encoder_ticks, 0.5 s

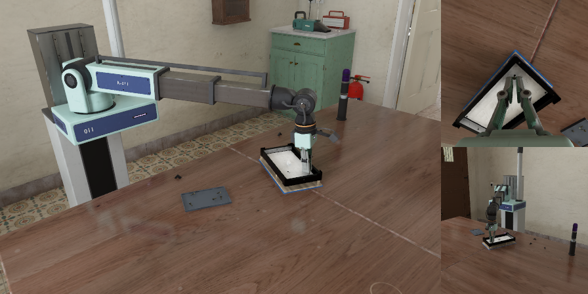R joints -32 86 173 164 -1 -81 12, 739 436 56, 8 3 -100, 36 -93 0, 6. Torso joints 605. Base. Camera 1393 -404 658, -72 53 -44, 62 79 -5
1679,3029,173,164,2038,1122,2179,6,605,0,0,2048

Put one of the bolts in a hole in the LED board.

1677,3026,175,165,2031,1118,2180,5,605,0,0,2048
